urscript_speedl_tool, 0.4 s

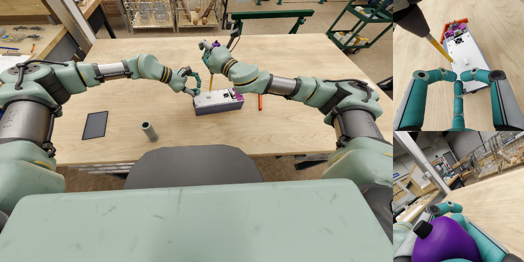R 19 291 541, -58 2 81, 38 89 25, 9, tips 0 0 136, -14 -8 56, 18 -12 84. L 11 432 458, 80 59 15, 24 -7 -97, 8, tips 0 12 133, 10 -6 132, -11 -6 133. Base. Camera 537, 0 87 49, 100 0 0

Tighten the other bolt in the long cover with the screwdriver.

speedl(in_tool([0.021, -0.034, -0.002, 0.00, 0.00, 0.00]), a=5) # right
rq_move(255) # right
set_thumb([0.000, 0.000, 0.000]) # right
set_index([0.000, 0.000, 0.000]) # right
set_middle([0.000, 0.000, 0.000]) # right
speedl(in_tool([0.000, 0.000, 0.000, 0.00, 0.00, 0.00]), a=5) # left
rq_move(240) # left
set_thumb([0.000, 0.000, 0.000]) # left
set_index([0.000, 0.000, 0.000]) # left
set_middle([0.000, 0.000, 0.000]) # left
set_base([0.000, 0.000, 0.000])
